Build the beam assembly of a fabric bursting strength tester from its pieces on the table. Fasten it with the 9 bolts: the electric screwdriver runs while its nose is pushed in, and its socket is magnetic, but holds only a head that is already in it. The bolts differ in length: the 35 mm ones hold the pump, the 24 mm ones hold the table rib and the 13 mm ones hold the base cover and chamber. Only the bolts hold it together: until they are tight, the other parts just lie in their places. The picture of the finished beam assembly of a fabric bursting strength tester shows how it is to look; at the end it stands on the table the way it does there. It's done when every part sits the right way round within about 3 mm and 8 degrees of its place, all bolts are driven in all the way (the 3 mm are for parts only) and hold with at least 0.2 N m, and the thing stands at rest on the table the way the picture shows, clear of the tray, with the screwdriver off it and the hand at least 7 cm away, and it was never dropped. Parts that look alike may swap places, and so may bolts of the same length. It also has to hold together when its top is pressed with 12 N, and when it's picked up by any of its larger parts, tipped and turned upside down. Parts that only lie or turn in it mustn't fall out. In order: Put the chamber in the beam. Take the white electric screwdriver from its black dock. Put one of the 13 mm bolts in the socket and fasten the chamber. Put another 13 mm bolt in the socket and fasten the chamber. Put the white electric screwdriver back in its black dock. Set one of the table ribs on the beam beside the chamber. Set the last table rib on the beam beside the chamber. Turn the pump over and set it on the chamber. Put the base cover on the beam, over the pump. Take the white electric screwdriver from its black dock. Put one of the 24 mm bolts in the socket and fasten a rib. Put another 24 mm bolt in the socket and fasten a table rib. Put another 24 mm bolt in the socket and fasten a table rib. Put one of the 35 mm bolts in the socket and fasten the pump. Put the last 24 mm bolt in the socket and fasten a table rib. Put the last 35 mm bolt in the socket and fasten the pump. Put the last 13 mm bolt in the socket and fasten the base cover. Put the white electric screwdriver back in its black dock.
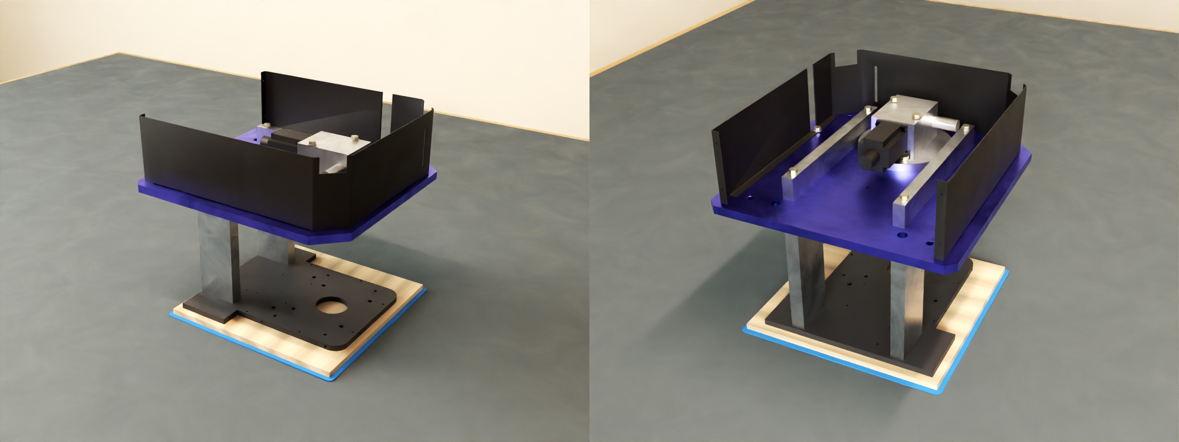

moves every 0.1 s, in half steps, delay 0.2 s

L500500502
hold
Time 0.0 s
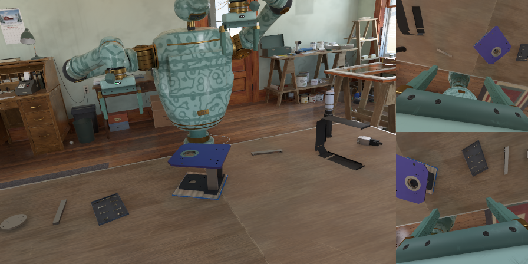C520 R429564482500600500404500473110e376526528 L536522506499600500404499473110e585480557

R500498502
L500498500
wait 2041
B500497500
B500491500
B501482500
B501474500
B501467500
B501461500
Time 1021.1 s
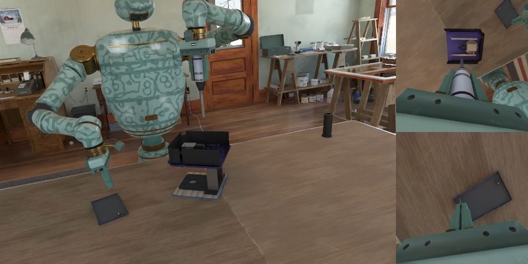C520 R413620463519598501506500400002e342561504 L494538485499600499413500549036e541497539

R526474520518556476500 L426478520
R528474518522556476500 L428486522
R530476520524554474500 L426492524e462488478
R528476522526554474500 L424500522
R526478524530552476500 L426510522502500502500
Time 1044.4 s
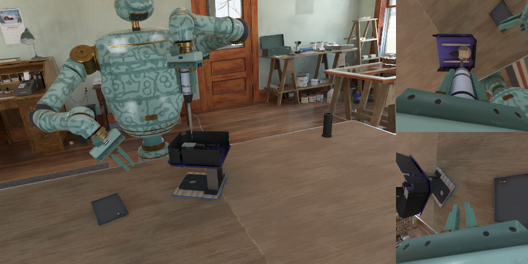C520 R433605456552585502440539431014e347562502 L486549480498600499413499549036e537504533

R490528466472446524500
R490528468474446524500
R488526470476444526500
R488526470480442526500
R488528470482442524500
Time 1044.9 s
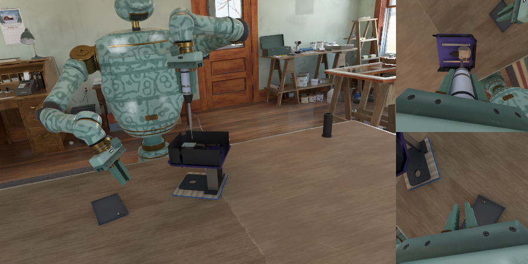C520 R431612448532595502475511404014e359559496 L486549480498600499413499549036e537504533

R490532474484442524500
R490534478488440524500
R492534482490444524500
R494534486492452520500
R494532490496462516500
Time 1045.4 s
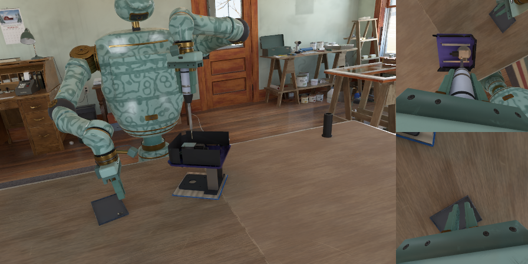C520 R428622441509600502530499405014e374557493 L486549480498600499413499549036e537504533

R496526494496474512500
R498522498496486506500
R500516502
R500508502500500500500
R500502500
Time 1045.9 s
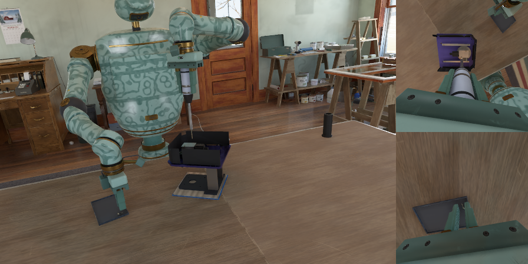C520 R427629440499600500550501414014e381557494 L486549480498600499413499549036e537504533

hold
R500498502
hold
hold
hold
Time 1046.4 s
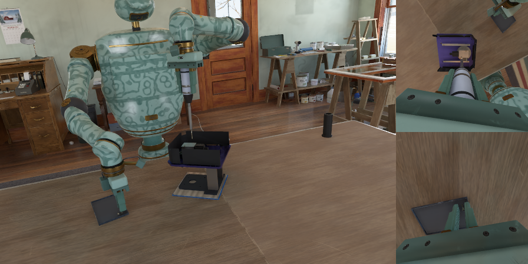C520 R427629440500600501550501413014e382557494 L486549480498600499413499549036e537504533

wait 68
L500500502
L502506500
L502510500
L502512500
L502510502
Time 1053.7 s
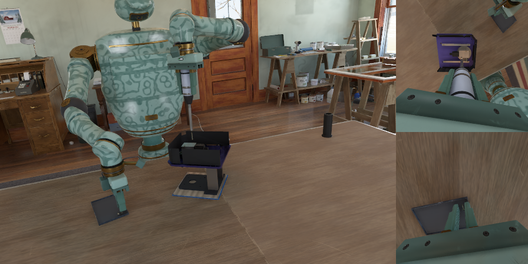C520 R427629440500600501550501413014e382557494 L487551480498600499413499548036e538505533

L500506502
L500506502
L498506502
L498504502
L500502502
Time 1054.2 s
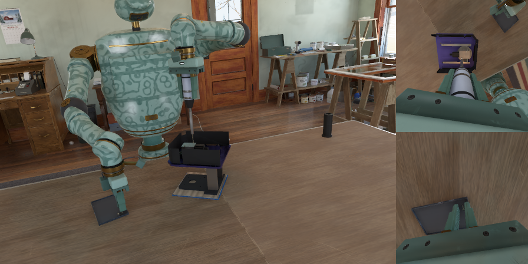C520 R427629440500600501550501413014e382557494 L487554480498600499413499549036e538507533

hold
L500498500
hold
hold
hold
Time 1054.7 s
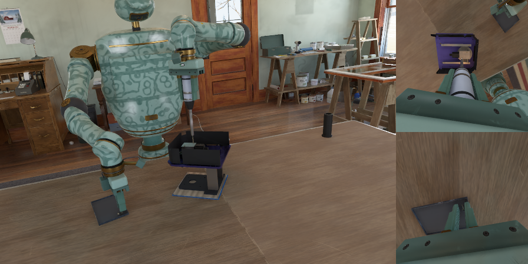C520 R427629440500600501550501413014e382557494 L487554480498600499413499549036e538508533

hold
hold
hold
hold
hold
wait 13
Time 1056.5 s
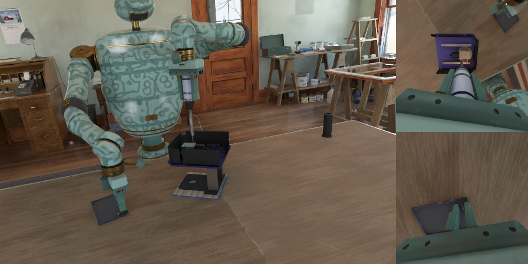C520 R427629440500600501550501413014e382557494 L487554480498600499413499549036e538508533

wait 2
L500500502
L500506502e500514498
L500512502
L500518502
L500518502
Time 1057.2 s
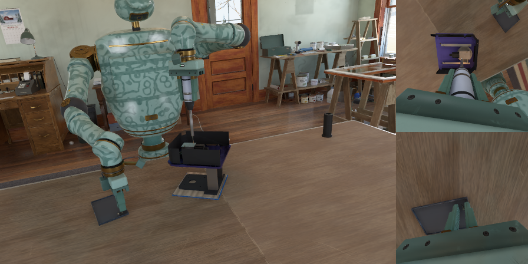C520 R427629440500600501550501413014e382557494 L487556480498600499413499549036e538510533

L500514502
L500508502
L500502502
L500500500
hold
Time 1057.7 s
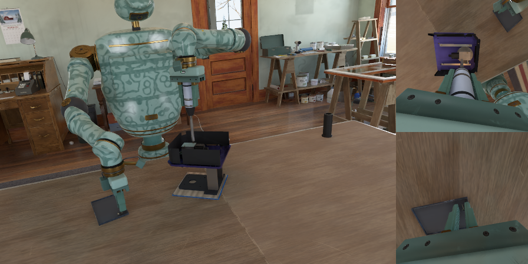C520 R427629440500600501550501413014e382557494 L487560480498600499413499548036e539513533

hold
L500498502498500498500
hold
hold
hold
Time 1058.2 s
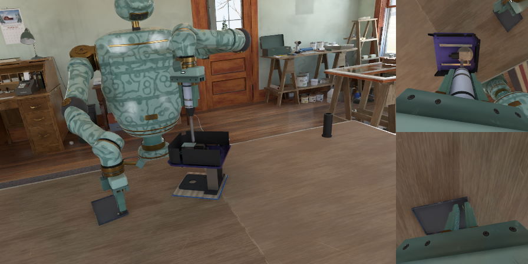C520 R427629440500600501550501413014e382557494 L487560480499600498413500549036e539513533

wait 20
L500500500
L500502500
L500506500
L500510502
L500510502
L502510500
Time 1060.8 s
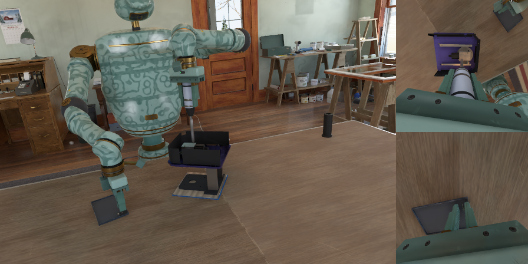C520 R427629440500600501550501413014e382557494 L487561480499600498413500549036e539513532

hold
hold
L500508500
hold
L502508500
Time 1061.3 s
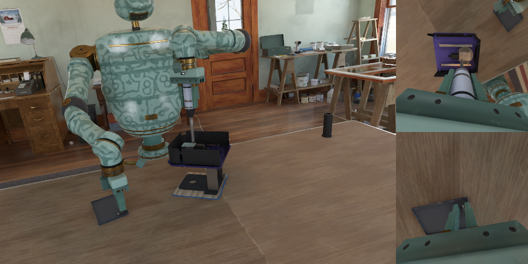C520 R427629440500600501550501413014e382557494 L487561480498600498413499549036e539513532

hold
hold
hold
hold
L502508500
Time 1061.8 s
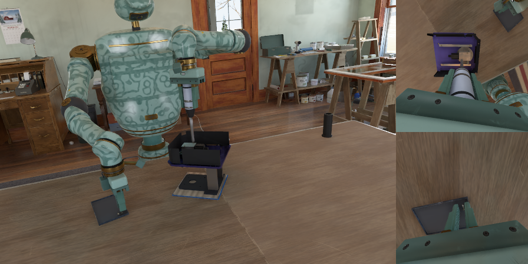C520 R427629440500600501550501413014e382557494 L487562480498600499413499549036e539513533

hold
L500508500
hold
L502508502
L502508502
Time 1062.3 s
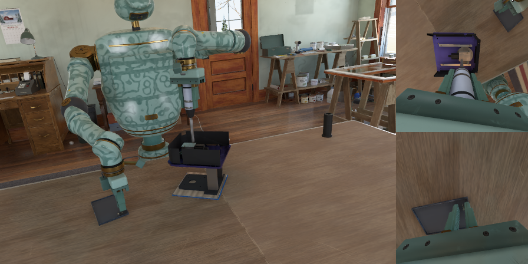C520 R427629440500600501550501413014e382557494 L487562480499600499413499549036e539514532

hold
hold
L502508500
hold
L502508500
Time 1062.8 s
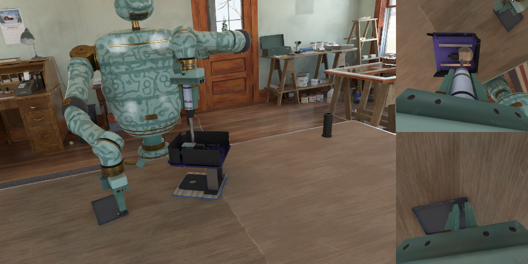C520 R427629440500600501550501413014e382557494 L487562480498600498413499549036e539514533

hold
hold
L502508500
hold
hold
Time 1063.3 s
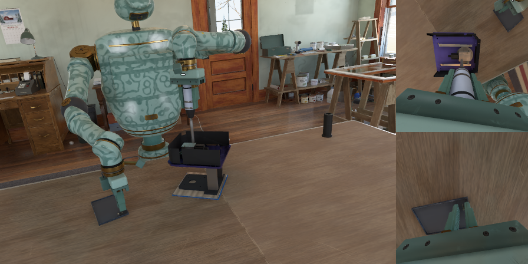C520 R427629440500600501550501413014e382557494 L487562480498600499413499549036e539514533

L502508500
hold
hold
L502508500
hold
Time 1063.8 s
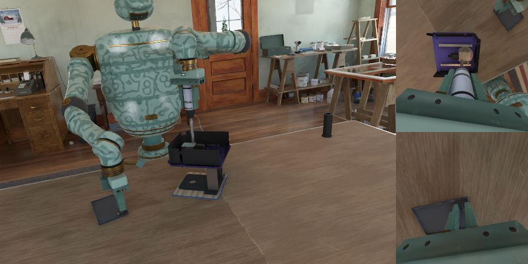C520 R427629440500600501550501413014e382557494 L487562480498600499413499549036e539514533

L502508500
hold
L500508500
hold
L502508500
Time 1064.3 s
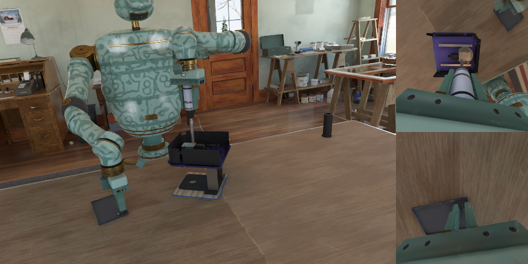C520 R427629440500600501550501413014e382557494 L487562480498600499413499549036e539514533

L502508500
hold
L502508500
L502510500
hold
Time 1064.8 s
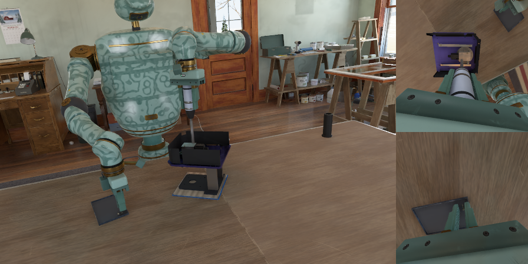C520 R427629440500600501550501413014e382557494 L487563480498600499413499549036e539514533

hold
hold
hold
hold
hold
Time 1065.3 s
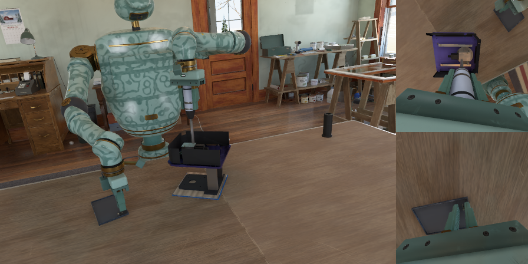C520 R427629440500600501550501413014e382557494 L487563480498600499413499549036e539514533

L502508502
hold
hold
hold
hold
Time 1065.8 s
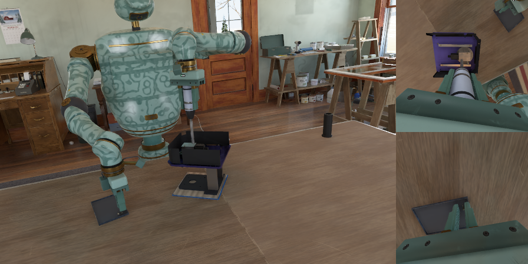C520 R427629440500600501550501413014e382557494 L487563480498600498413499548036e539514533

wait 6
L502502500
L500496500
L500484500
L502472500
L502460500
L500462502
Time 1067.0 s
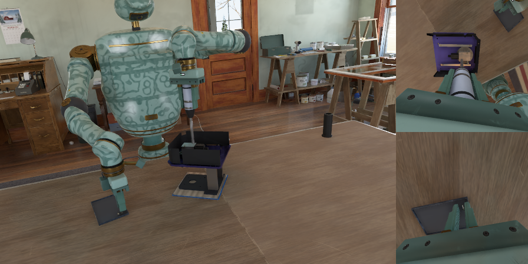C520 R427629440500600501550501413014e382557494 L487561480499600499413500548036e539512533

L498474502
hold
hold
hold
hold
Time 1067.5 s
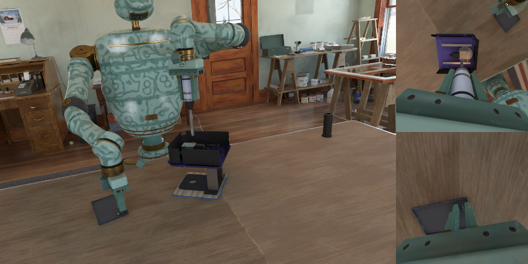C520 R427629440500600501550501413014e382557494 L487555480499600498413500549036e538508533

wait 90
R496502500
R494504498
R492506496500502500500
R492508496
R494508498
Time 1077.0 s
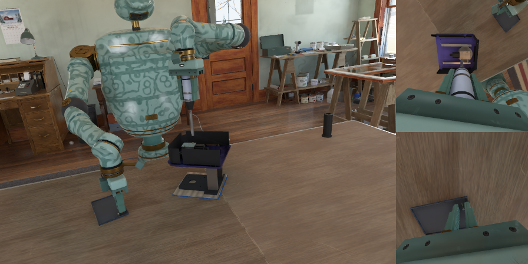C520 R426631439500600501549501413014e382557494 L487555480499600498413500549036e538508533

R498506500
R500504500
R500502500
hold
R500500502
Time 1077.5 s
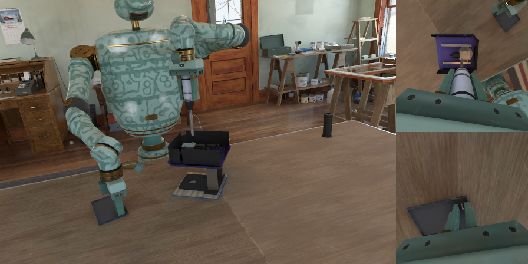C520 R425632439500600501549501413014e383557494 L487555480499600498413500549036e538508533

R500500502500502500495
hold
hold
hold
R498498502
R498498504
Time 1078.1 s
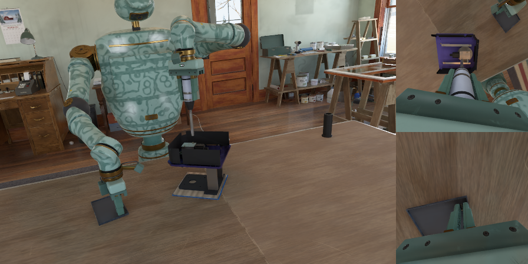C520 R425632439500600501548501413007e383557494 L487555480499600498413500549036e538508533

R496498506
R496498506
R496500506
R498500506
R498498506500500500505
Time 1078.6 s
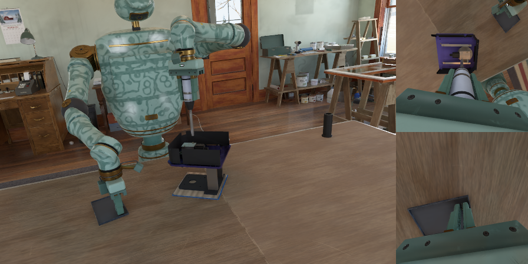C520 R425632439500600501548501412007e381558494 L487555480499600498413500549036e538508533

R498494504
R502492504
R508492504
R508492504
R506494502
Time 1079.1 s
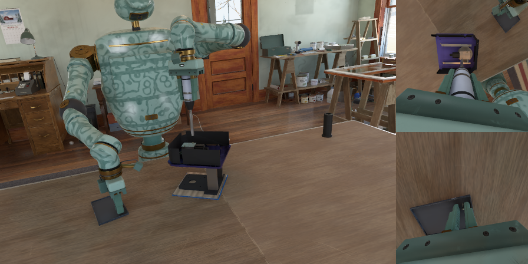C520 R425631441500600501548501412012e380558494 L487555480499600498413500549036e538508533

hold
R500500502500500500505
hold
R498498502500500500496
R498498500
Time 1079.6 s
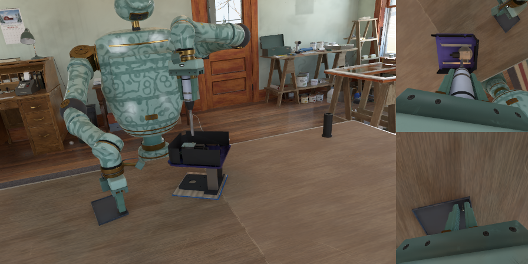C520 R426631441500600501548501413017e380558494 L487555480499600498413500549036e538508533

hold
hold
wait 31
R500498502498500500496
R502500502498508500500
R502504500500520500500
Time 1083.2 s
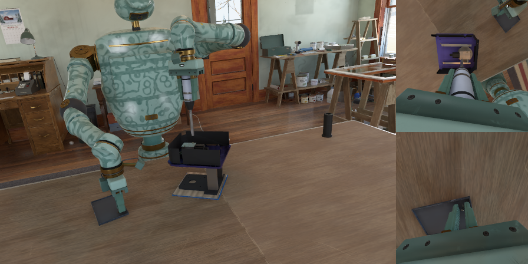C520 R426631441500600500548501413009e380558494 L487555480499600498413500549036e538508533

R502506500500524500500
R502506500500520500500
R500508500500512500500
R502506500
R500506502
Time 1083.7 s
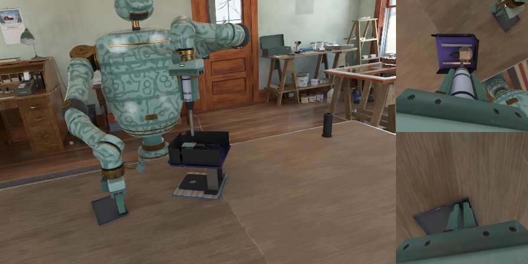C520 R426633440499600500533501406009e382559495 L487555480499600498413500549036e538508533

hold
hold
R500502502500500500503
R500502502500500500503
R500502502500500500495
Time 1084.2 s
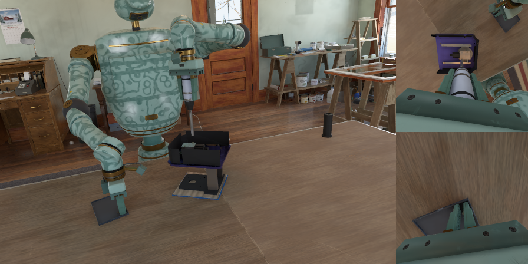C520 R427633440500600500533500406010e383559495 L487555480499600498413500549036e538508533

hold
R498502500
R496502500
R492502498
hold
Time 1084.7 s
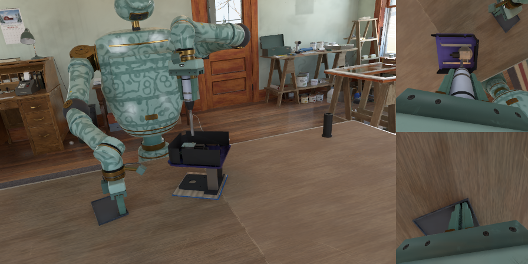C520 R427633441500600500533500406004e383559495 L487555480499600498413500549036e538508533

hold
hold
hold
R496500500500500500495
hold
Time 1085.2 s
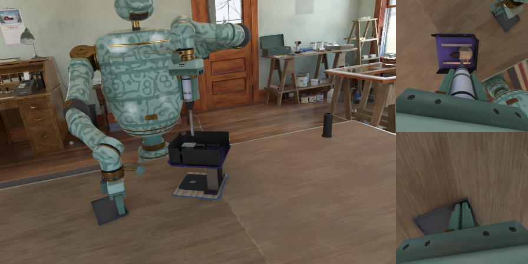C520 R426633440500600500533500406004e382559495 L487555480499600498413500549036e538508533

hold
hold
hold
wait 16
R502496502 L498492502
R502490502 L498486502
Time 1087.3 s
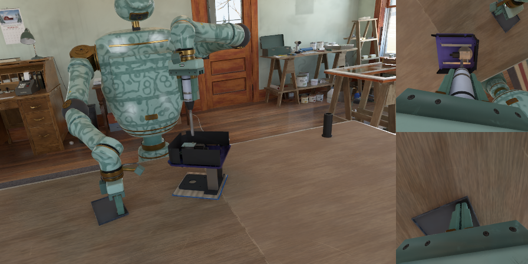C520 R425633440500600500533501406002e382559495 L487555480499600498413500549036e538508533

R502478502502504498500 L492474504
R502468504502510496500 L484462508
R504460508506520492500 L470452516
R506458512512532488500 L454448524
R510456520516544484500 L442450530
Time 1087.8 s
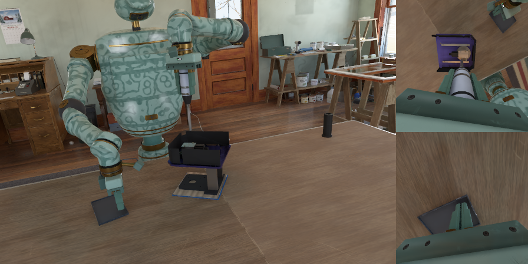C520 R426627441503600502525502403002e378558494 L484547482499600498413500549036e536503532

R514458528520554482500 L434458532
R516462534524556482500 L432468534502500502500
R520462538528558482500 L430478536
R520464542530558484500 L434492534e464488484
R520468544532556486500 L438506532
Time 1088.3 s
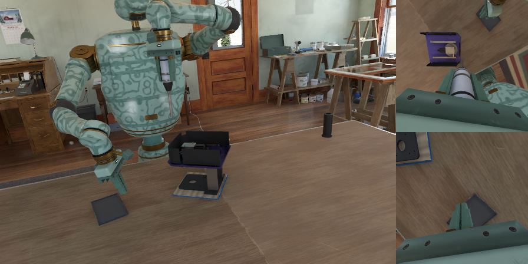C520 R430616448523596515478520405002e369558494 L466538490499600499412499548036e527492530

R522470544536556486500 L450518528
R522472544538554488500 L464522522
R524474544542552490500 L480520514
R524474544544550490500 L490514508
R524474544544548492500 L498506502
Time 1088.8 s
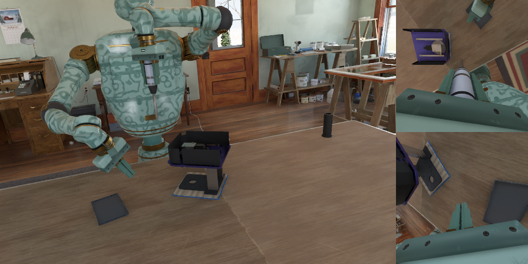C520 R436608459545585528439552440002e360560497 L454542497499600499412499548036e521493526

R524474544546548494500 L500500502
R524476546550544496500
R522476546552542496500
R522476546554540498500 L500498502
R524474544554538498500
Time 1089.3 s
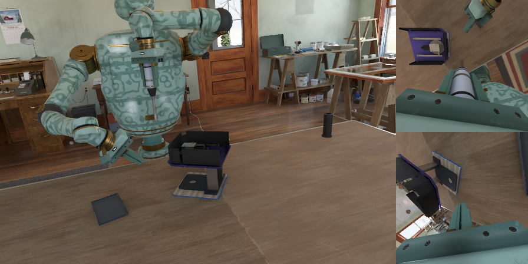C520 R442602471563567538427569499002e354563500 L454544497498600499413499548036e521494526

R522474544554534500500
R520474546558530500500
R520478546560528502500
R520480546560526502500
R520478546560524502500
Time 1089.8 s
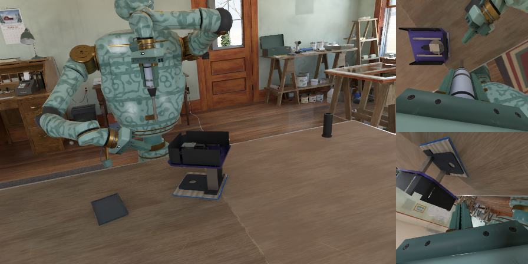C520 R448595484577545546436552556002e350566504 L454544497498600499413499548036e521494526

R520476546560520504500
R518480542556516504500
R514484536550512504500
R510488526538508502500
R508492516524506500500
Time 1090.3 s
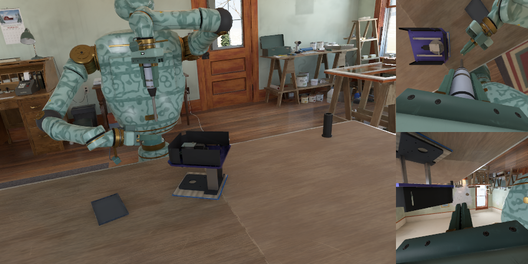C520 R453590496584520550448507585002e348570509 L454544497498600499413499548036e521494526

R506496510512502500500
hold
hold
hold
hold
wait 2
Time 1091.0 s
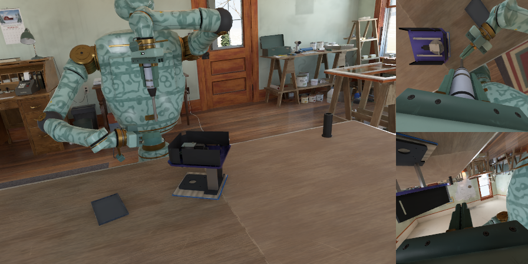C520 R454589498585516550449500586002e348571510 L454544497498600499413499548036e521494526

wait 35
L500500502
L500506502
L500514502
L500522502
L502524500
L502522502
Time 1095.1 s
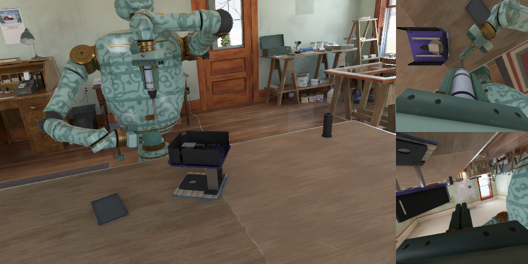C520 R454589498585516550449500586002e348571510 L454547497498600499413499548036e522496525

L500516502
L500510502
L500506502
L500506502
L500506500
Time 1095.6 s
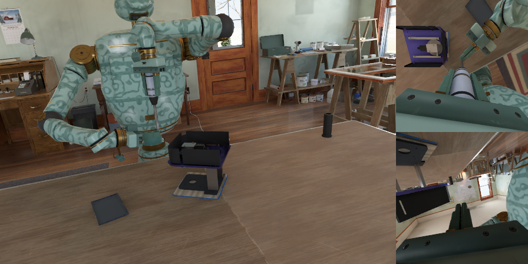C520 R454589498585516550449500586002e348571510 L454552497498600499413499548036e522499525

L498504502
hold
hold
L500500502
R500496500
